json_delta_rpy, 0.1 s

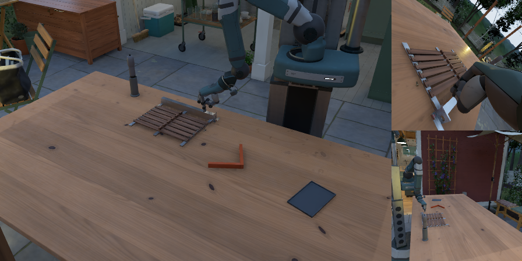R 139 -380 63, 3 -15 -99, 16 -98 15, 0, tips 21 44 80, 18 48 125, 6 44 74. Base. Camera 1469 41 880, -79 -28 -55, -32 95 -1

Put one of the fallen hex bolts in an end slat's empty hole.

{"arm": {"position": {"x": -0.1, "y": -0.8, "z": -7.5}}}
